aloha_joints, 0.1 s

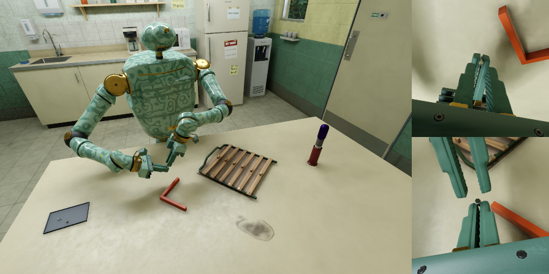R joints 31 53 -35 105 -92 63 -81, 467 -164 77, 15 86 -50, 98 -17 -1, 2. L joints 73 1 -69 81 100 -92 -2, 470 -143 110, -8 -49 -87, 98 -17 1, 15. Torso joints 258. Base. Camera 1150 -319 692, -73 40 -55, 50 87 -3
[1.283, 0.016, -1.208, 1.407, 1.749, -1.601, -0.032, 0.14, 0.549, 0.919, -0.614, 1.839, -1.597, 1.101, -1.418, 0.02, 0.258, 0.000, 0.000, 0.000]

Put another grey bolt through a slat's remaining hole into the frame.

[1.280, 0.012, -1.209, 1.398, 1.746, -1.598, -0.039, 0.11, 0.549, 0.919, -0.614, 1.839, -1.597, 1.101, -1.418, 0.04, 0.258, 0.000, 0.000, 0.000]
